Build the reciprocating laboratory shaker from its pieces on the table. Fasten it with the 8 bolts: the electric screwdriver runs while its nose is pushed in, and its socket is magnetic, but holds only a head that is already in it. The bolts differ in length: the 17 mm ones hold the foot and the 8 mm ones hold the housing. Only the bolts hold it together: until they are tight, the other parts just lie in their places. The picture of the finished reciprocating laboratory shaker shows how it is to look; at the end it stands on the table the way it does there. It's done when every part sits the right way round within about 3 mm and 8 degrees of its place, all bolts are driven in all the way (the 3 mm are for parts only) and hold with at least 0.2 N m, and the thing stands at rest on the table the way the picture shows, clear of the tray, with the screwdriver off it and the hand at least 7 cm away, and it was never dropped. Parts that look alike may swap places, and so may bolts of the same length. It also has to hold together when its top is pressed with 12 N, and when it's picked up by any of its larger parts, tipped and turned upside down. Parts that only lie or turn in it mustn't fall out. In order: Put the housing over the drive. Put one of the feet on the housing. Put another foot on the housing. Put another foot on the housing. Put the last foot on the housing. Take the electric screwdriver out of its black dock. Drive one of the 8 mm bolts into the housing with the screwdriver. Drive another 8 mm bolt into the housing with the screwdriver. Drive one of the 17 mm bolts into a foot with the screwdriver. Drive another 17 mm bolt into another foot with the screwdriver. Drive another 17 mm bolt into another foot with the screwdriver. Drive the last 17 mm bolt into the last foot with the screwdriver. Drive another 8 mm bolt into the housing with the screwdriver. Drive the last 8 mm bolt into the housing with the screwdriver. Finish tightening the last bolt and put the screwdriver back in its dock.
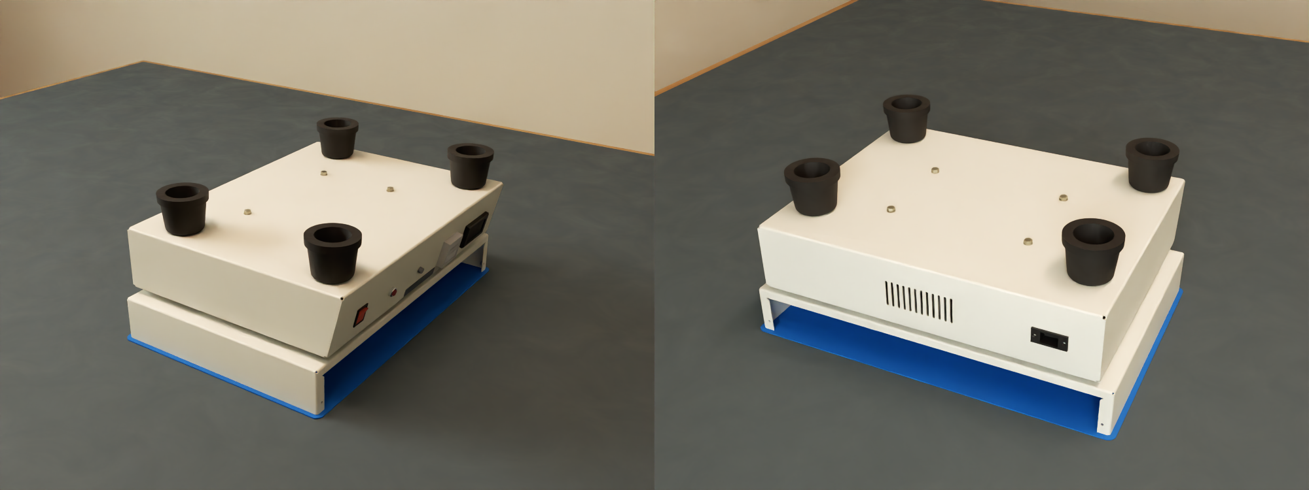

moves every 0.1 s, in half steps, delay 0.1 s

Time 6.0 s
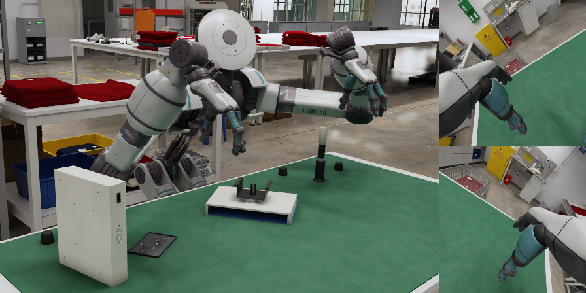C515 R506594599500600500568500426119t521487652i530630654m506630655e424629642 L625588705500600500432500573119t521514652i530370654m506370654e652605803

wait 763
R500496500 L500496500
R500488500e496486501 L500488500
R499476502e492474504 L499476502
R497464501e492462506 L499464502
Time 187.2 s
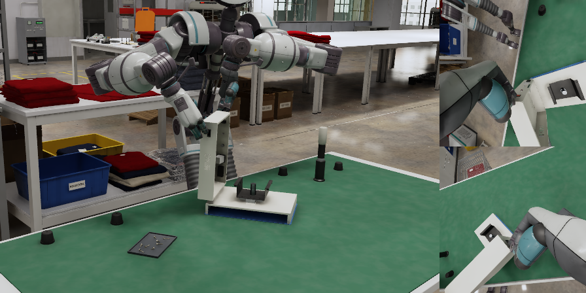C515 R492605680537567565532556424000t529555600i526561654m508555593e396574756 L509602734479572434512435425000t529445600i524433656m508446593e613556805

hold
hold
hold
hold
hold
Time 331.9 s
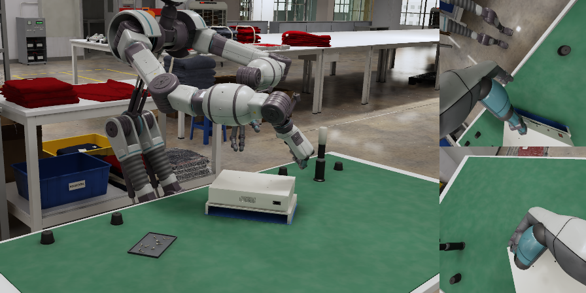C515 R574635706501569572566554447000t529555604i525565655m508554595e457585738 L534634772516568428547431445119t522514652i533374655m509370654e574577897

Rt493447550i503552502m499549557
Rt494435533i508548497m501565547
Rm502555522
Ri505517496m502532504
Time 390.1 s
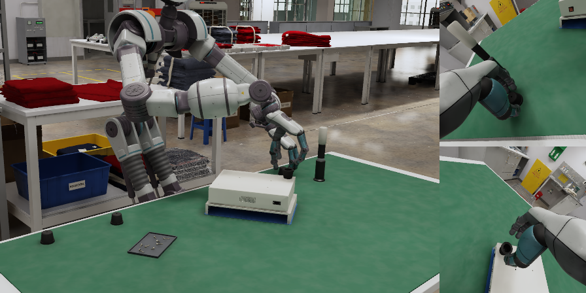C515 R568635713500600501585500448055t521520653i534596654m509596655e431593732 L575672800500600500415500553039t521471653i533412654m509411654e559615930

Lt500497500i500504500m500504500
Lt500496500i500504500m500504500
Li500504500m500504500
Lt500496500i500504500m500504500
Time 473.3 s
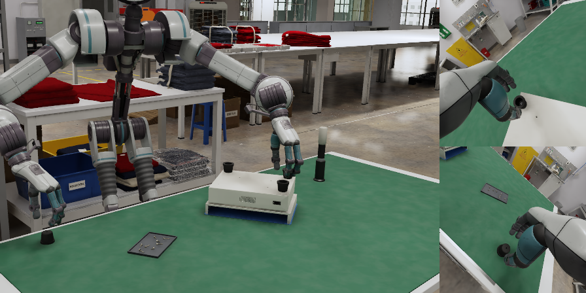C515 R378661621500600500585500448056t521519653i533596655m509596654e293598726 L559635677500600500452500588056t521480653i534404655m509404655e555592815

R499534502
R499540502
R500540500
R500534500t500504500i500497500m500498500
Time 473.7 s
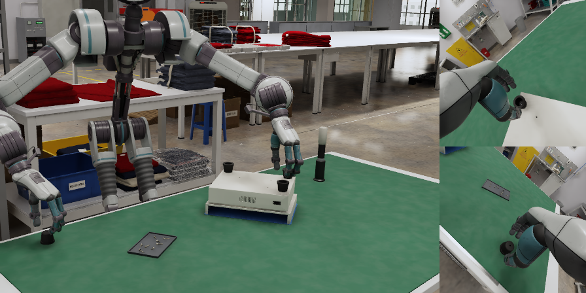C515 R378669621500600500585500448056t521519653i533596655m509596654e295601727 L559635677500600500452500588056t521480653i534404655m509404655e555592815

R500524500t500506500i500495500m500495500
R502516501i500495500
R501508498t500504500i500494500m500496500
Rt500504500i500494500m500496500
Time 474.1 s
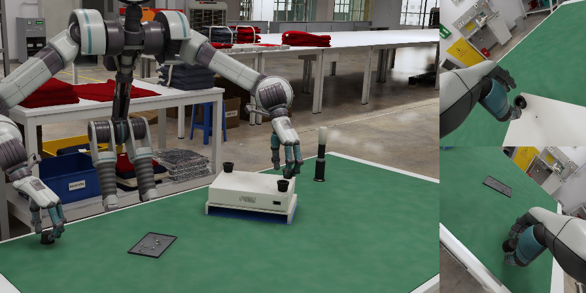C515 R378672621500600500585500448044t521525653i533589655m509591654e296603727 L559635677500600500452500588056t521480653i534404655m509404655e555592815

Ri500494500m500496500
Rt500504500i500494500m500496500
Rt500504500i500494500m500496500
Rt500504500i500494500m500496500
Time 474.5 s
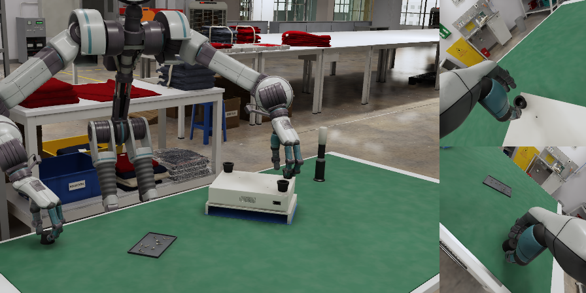C515 R378672621500600500585500448035t521529653i533583655m509586654e296603727 L559635677500600500452500588056t521480653i534404655m509404655e555592815

Rt500504500i500494500m500496500
Rt500504500i500494500m500496500
Rt500499500i500499499m500496500
Rt500499500i500500499m500496500
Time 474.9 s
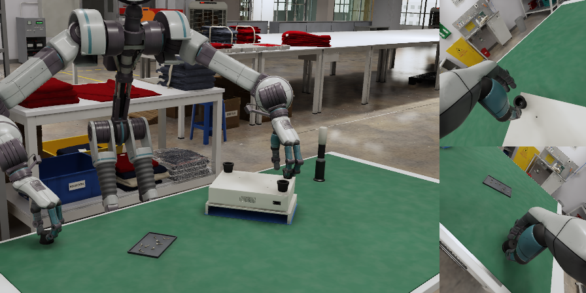C515 R378672621500600500585500448028t521531654i534578655m509581654e296603727 L559635677500600500452500588056t521480653i534404655m509404655e555592815

Rm500496500
Rm500499500
Rt501507499i500498500
Rt501512498i499495499m500497499
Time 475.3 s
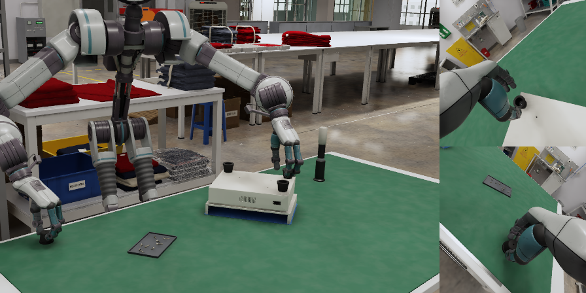C515 R378672621500600500585500448027t521532653i534579655m509580654e296603727 L559635677500600500452500588056t521480653i534404655m509404655e555592815

Rt501516496i499493498m500494497
hold
Rt501514497i499492498m500493498
hold
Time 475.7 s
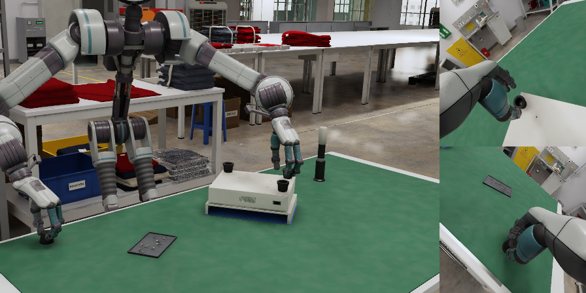C515 R378672621500600500585500448025t521534653i534578654m509579654e296603727 L559635677500600500452500588056t521480653i534404655m509404655e555592815

hold
Rm499493497
hold
L498500499
R500492500 L492498499499500504500
R500480500 L481498500499500510500e502498501
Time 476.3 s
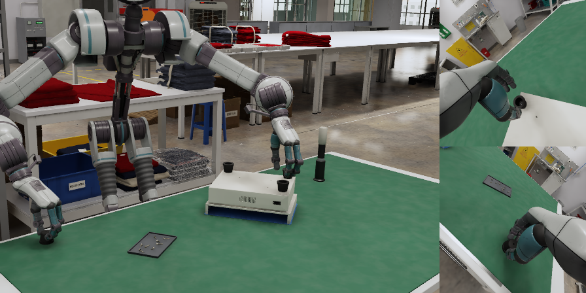C515 R378672621500600500585500448024t521533653i534578655m508579654e296603727 L559635677499600499452500588056t521480653i534404655m509404655e555592815

R503464503499500497500 L466498499498498518500
R508454507500498494500 L452496499498496525500
R514450513500496487500 L437496500497496533500
R523450518500494481500 L429494499495496539500
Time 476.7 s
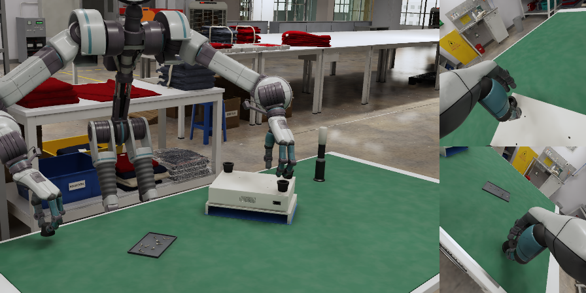C515 R380662623506600500586495449024t521533653i534577655m508579654e293600727 L547634677479598497451492587056t521480653i534404655m509404655e555594815

R535460529500494475500 L424494500495496540500
R543468536500492468500e483512524 L424494500495496540500
R548474539500490462500 L422494499495496540500
R550474540499490460500m500494498 L422496499497496541500e485528506
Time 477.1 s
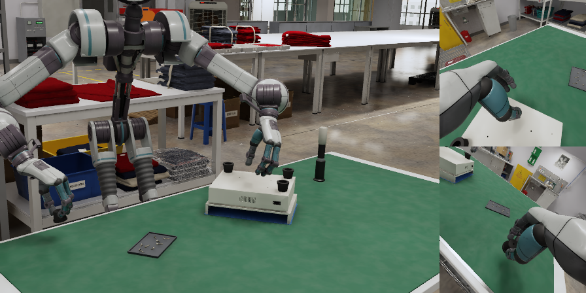C515 R388655629524597500586478453024t521533653i534577655m508579654e290602732 L532633676456590493452483586056t521480653i534404655m509404655e552600817

R553478543499490460500 L420496498497496541500
R554478541499490460500 L422498499495494540500
R554480541501490460500 L422500499495494540500
R552478541501490460500 L422500499497496541500
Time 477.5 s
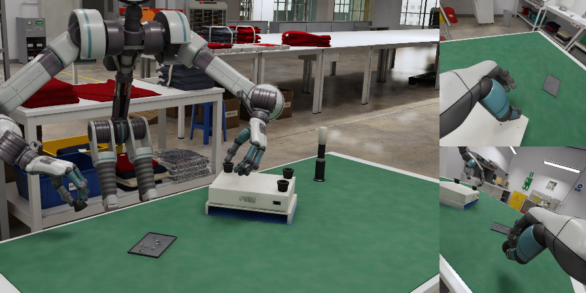C515 R400650637550587502580455459024t521533653i534577655m509579654e292613739 L515632676434574488455473585056t521480653i534404655m509404655e548607818

R554478539499490460500 L420500498497496541500
R555478538499490460500 L418502498495496540500
R555480538499490460500e553566531 L418504500495496540500e466550512
R555480538498490461500 L420500498494496542500
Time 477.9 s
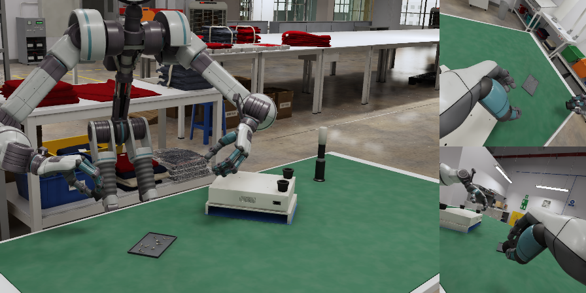C515 R413643646574568506565432466024t521533653i534577655m509579654e301626746 L495630675414549484462463585056t521480653i534404655m509404655e541617819

R556480540499490460500t500514497 L420502500495494540500
R558480541501488460500 L414500498495494540500
R555482542501488460500 L415500496495496540500
R554480539498490461500 L417500495495496540500
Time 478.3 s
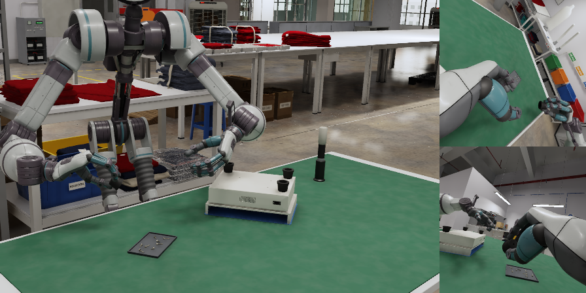C515 R423638654587548511549418470024t520533653i534577655m509579654e315639752 L480629674406526479470457585056t521480653i534404655m509404655e531628821

R555482542498490461500t502514497e580548527 L427504497496496537500
R558480541499490460500 L437502500497496533500
R560480541501488460500 L453500501498498525500
R561484539500488462500 L468502502499498516500
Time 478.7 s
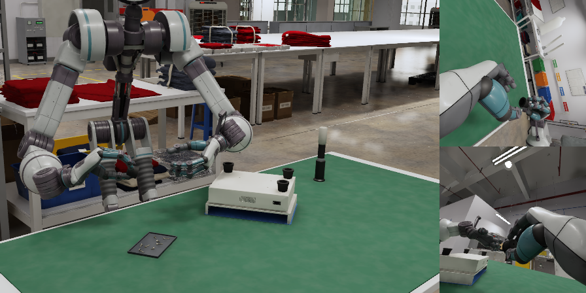C515 R437633664596520518524407473024t521533653i534577655m509579654e332648758 L466628674403502477479453586056t521480653i534404655m509404655e520637822

R554484533499490466500e580526514 L485500501
R547486529500492470500
R535488520499494478500
R523492514499496485500 L500500500
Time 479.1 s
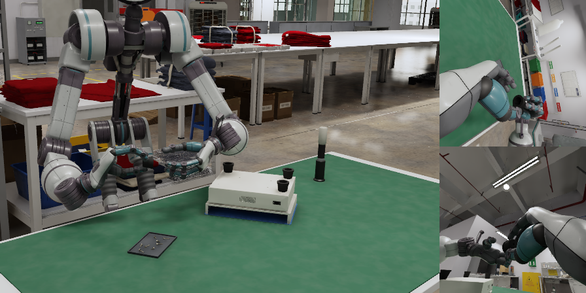C515 R445629669597503522509404475024t521533653i534577655m509579654e346653761 L464628674403500476479453586056t521480653i534404655m509404655e519638823

R511496506
hold
R500498500
hold
hold
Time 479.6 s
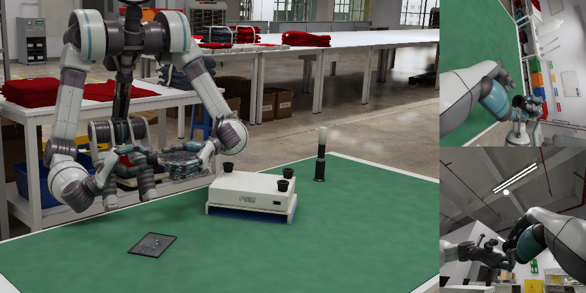C515 R446629670597500523506403475024t521533653i534577655m509579654e349653761 L464628674403500476479453586056t521480653i534404655m509404655e519638823

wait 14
L496500499
L489498496500502500500
L479498495
L473498493501504498500
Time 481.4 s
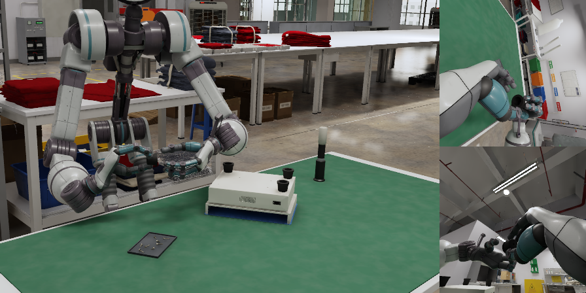C515 R446629670597500523506403475024t521533653i534577655m509579654e349653761 L462628673403500477480453586056t521480653i534404655m509404655e518638822

L468500494
L467500493
L470504494t500496500i500503500m500504500
L479502495t500494500i500505500m500506500
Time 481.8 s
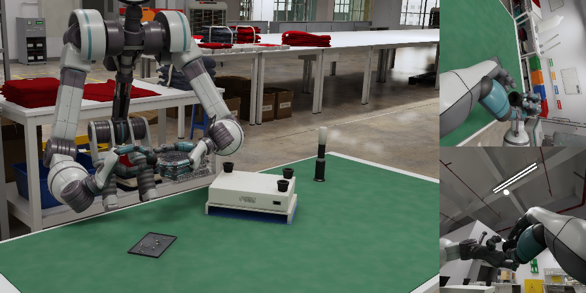C515 R446629670597500523506403475024t521533653i534577655m509579654e349653761 L456628672402501479481453586055t521479653i534405655m509404655e516639819

L486500497i500505500e502496494
Lt500496500i500505500m500506500
L497500501t500497500i500505500m500506500
Lt500497500i500505500m500506500
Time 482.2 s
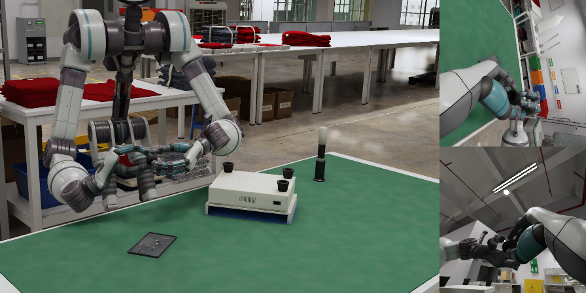C515 R446629670597500523506403475024t521533653i534577655m509579654e349653761 L454628672402501478480453586040t522473653i534412655m509413655e516638819

Lt500497500i500505500m500506500
Lt500496500i500505500m500506500
Lt500496500i500505500m500501499
Lt499500500i500505500
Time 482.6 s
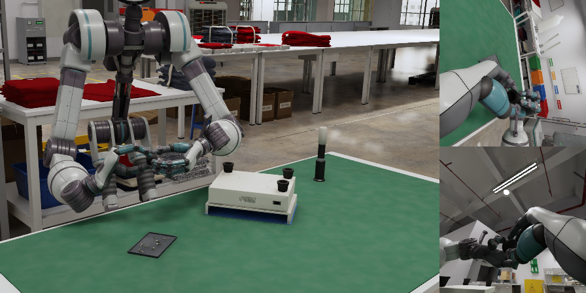C515 R446629670597500523506403475024t521533653i534577655m509579654e349653761 L454628672402501478480453586033t522470653i534417655m509416655e516639819

Lt500498500i500501500m500503499
Lt500493499i499503499m500507499
Lt501487497i499505498m500509498
Lt501486497i499506498
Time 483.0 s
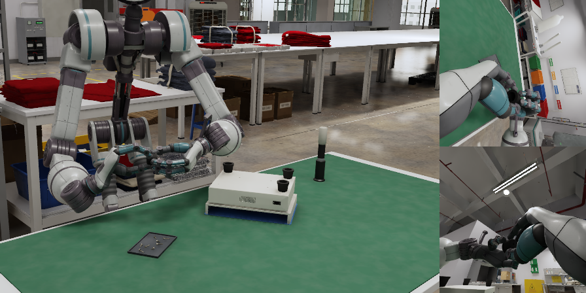C515 R446629670597500523506403475024t521534653i534578655m509579654e349653761 L454628672402501478480453586030t522469653i534418654m509418655e516639819

Lt501486497i499507498m499509497
hold
hold
Lm500509497
Rt500510497i499494498m500495498
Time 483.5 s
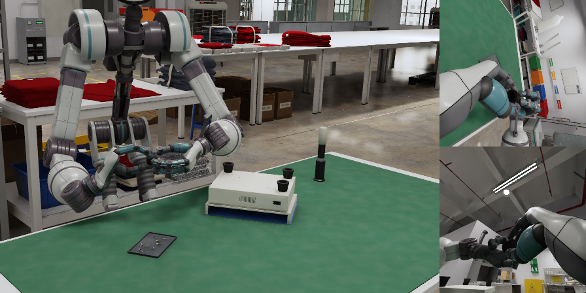C515 R446629670597500523506403475026t522533653i534578654m509579654e349653761 L454628672402501478480453586030t522468653i534419654m509418655e516639819

Rt500503499i500498499m500498499
Rt500499500i500501500m500501500
hold
Rt500499500i500501500m500501500
Ri500501500m500501500
Rt500497500i500503500m500503500
Rt500494500i499509500m500507500
Rt500492500i499511500m500509500
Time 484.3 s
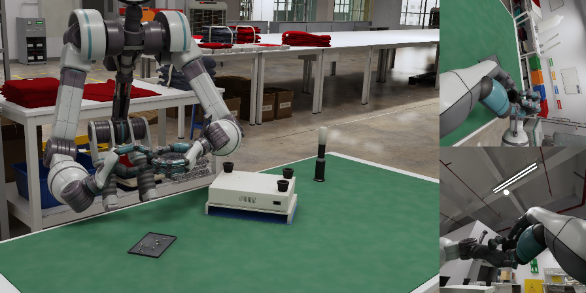C515 R446629670597500523506403475031t522530653i534581655m509582655e349653761 L454628672402501478480453586029t522468653i534419654m509418655e516639819

Rt500491500i500512500m500511500
Rt500492500i500509500m500509500
Rt500496500
hold
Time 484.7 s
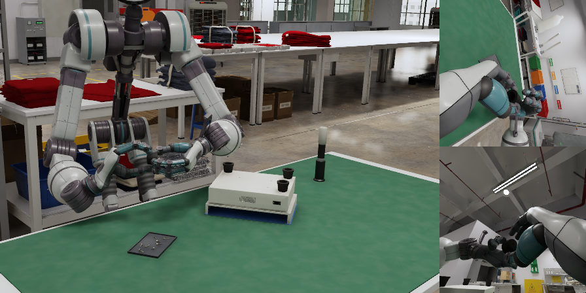C515 R446629670597500523506403475055t521520653i534596655m509595655e349653761 L454628672402501478480453586029t522468653i534419654m509418655e516639819

hold
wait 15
R494500498
R482500496
R465498490 L500498500499500497500
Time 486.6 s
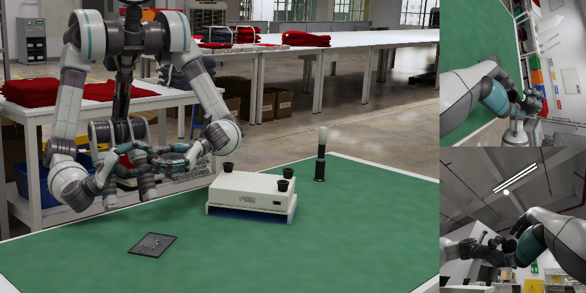C515 R445629670597500523506403475056t521520653i533596655m509596655e348653761 L454628672402501478480453586029t522468653i534419654m509418655e516639819

R448498485 L502498501
R430496476e489496496 L509500503501502492500
R417496470 L517504506503502486500i499506499
R412492462 L528502510503502478500
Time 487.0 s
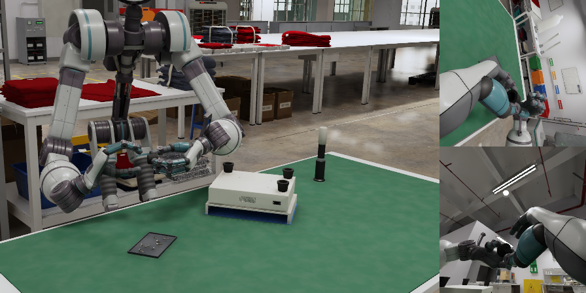C515 R432628665597500523506403475056t521520653i533596655m509596655e345652760 L456629672402507479479454586029t522468653i534419654m509418655e518637819

R406490453 L536506512503502472500
R404488453e481482468 L539504515503504465500t500486497
R404488453 L539506515504506463500
R412490455 L542506514505506461500
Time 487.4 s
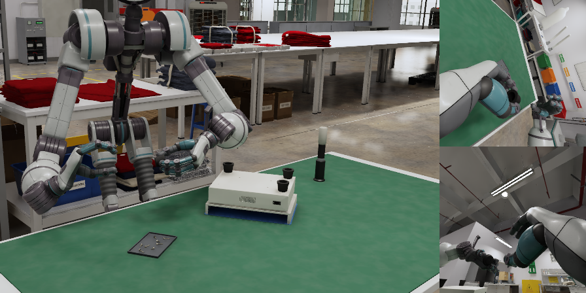C515 R415626657597500523506403475056t521520653i533596655m509596655e340648754 L462630675405526481471457585029t522468653i534419655m509418655e528630819

R423488459 L545508515505504461500
R443492470 L543506517503504461500
R461494478 L543508517505504461500
R480496489 L542508514505506461500m500508498
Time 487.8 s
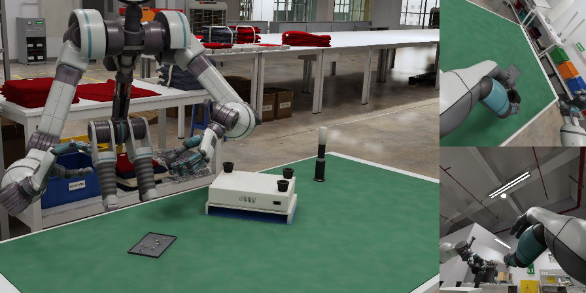C515 R400624649597500523506403475056t521520653i533596655m509596655e336644748 L471633678415550485463463585029t521468653i534419655m509418655e536622819

L542510514505506461500
L542510514505504461500
L539510515505504461500
L537508515505504461500t501486497
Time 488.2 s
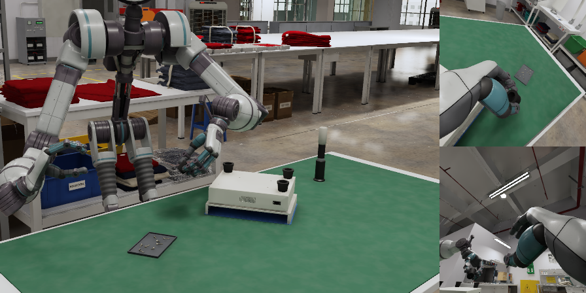C515 R399624648597500523506403475056t521520653i533596655m509596655e335644748 L482637682434574490456472585029t521468653i534419655m509418655e542615818

L537510515505504461500
L535508514503506461500
L537510515505506460500e520466492
L537510515505504460500
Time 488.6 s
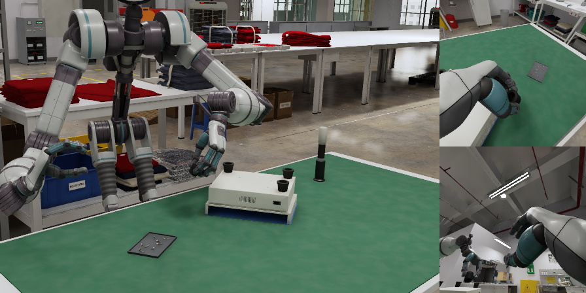C515 R399624648597500523506403475056t521520653i533596655m509596655e335644748 L490639685456590494452483586029t521468653i534419655m509418655e545609817

L539510515505504461500
L537514515505504461500
L538510513505504461500
L534508512503504465500t502486497
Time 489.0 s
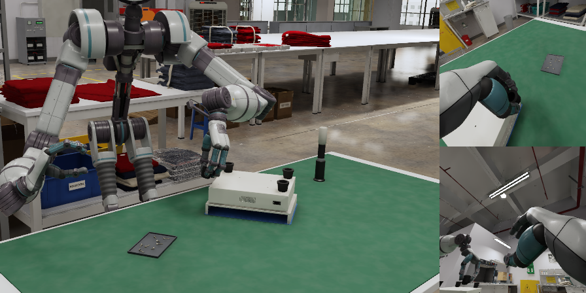C515 R399624648597500523506403475056t521520653i533596655m509596655e335643748 L498642688478598497451492587029t521468653i534419655m509418655e548605816

L530510512504504470500
L522508510504502476500
L515504507501502484500e506488494
L508504503t501486497
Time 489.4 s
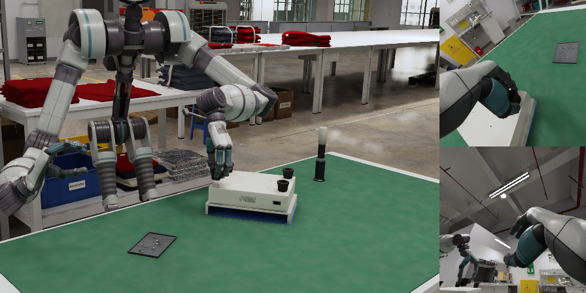C515 R399624648597500523506403475056t521520653i533596655m509596655e335643748 L505643691498600500452499588029t522468653i534419655m509419655e549602815

L504502501501500496500
hold
L500498500500500500500
hold
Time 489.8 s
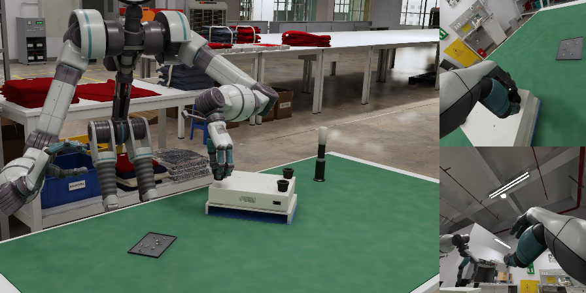C515 R399624648597500523506403475056t521520653i533596655m509596655e335644748 L506644691501600500452500588029t522468653i534419655m509419655e550602815

L500500500
hold
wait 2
Lm499508497
hold
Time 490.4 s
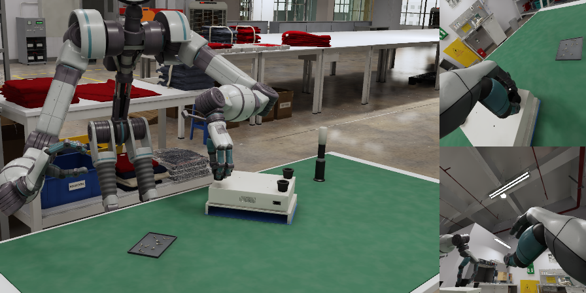C515 R399624648597500523506403475056t521520653i533596655m509596655e335644748 L506644691500600500452500588029t522468653i534419655m509419655e550602815

hold
Lt500486497
hold
hold
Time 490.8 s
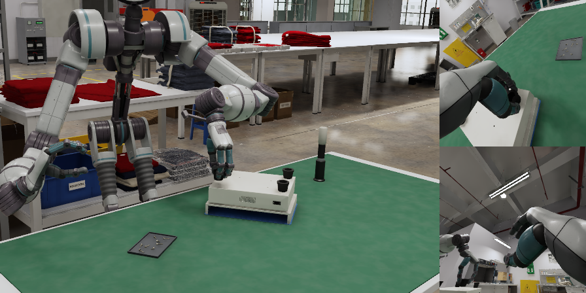C515 R399624648597500523506403475056t521520653i533596655m509596655e335644748 L506644691500600500452500588029t522468653i534419655m508419655e550602815

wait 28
L500502500
L500504500
L500506500
L500510500
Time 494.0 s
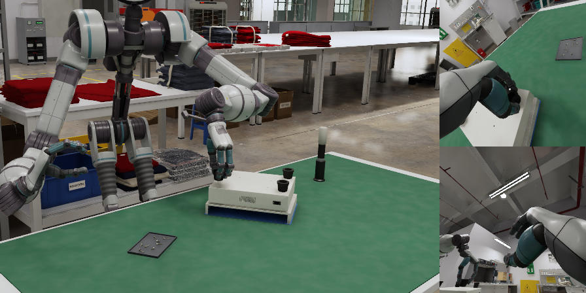C515 R399624648597500523506403475056t521520653i533596655m509596655e335644748 L506644691500600500452500588029t522468653i534419655m508419655e550602815

L501512498
L501514498
L501512498
L500512500t500487497
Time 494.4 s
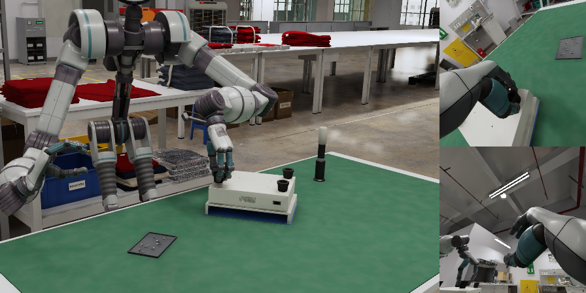C515 R399624648597500523506403475056t521520653i533596655m509596655e335644748 L506647690500600500452500588029t522468653i534419655m508419655e549603815

L499508502t500494499i500503499m500504499
Lt501500500i500499500m500500501
L500504500t500501500m500499500
hold
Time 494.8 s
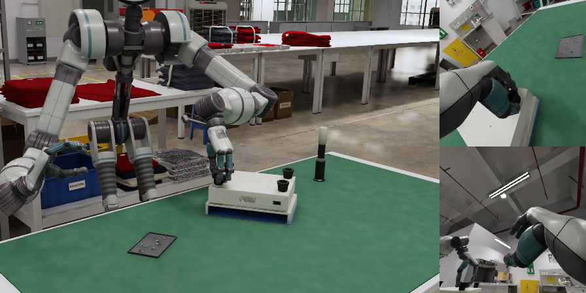C515 R399624648597500523506403475056t521520653i533596655m509596655e335644748 L506648691500600500452500588031t522469653i534418655m508418656e549604815

L500502500t500501500i500499500m500499499
Lt500502500i500498500m500498500
Lt500506500i500494500m500494500
Lt500508500i500491500m500490500
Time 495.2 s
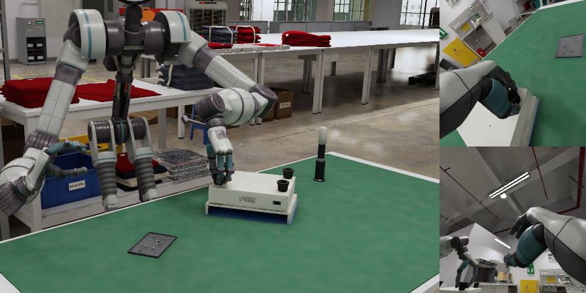C515 R399624648597500523506403475056t521520653i533596655m509596655e335644748 L506648691500600500452500588034t522471653i534416655m508416655e549604816

Lt500510500i500489500m500488499
Lt500506500i500492500
hold
hold
